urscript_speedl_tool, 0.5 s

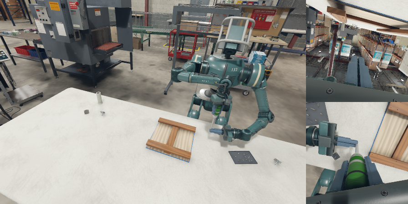R 420 561 731, 0 100 -1, -99 0 -16, 31. L 430 716 727, -96 11 26, -26 0 -96, 2. Base. Camera 1595, 2 56 82, 100 -4 0

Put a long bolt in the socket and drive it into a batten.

speedl(in_tool([0.000, -0.001, 0.000, 0.00, 0.00, 0.40]), a=5) # right
rq_move(255) # right
speedl(in_tool([0.000, 0.000, 0.000, 0.00, 0.00, 0.00]), a=5) # left
rq_move(255) # left
set_base([0.000, 0.000, 0.000])
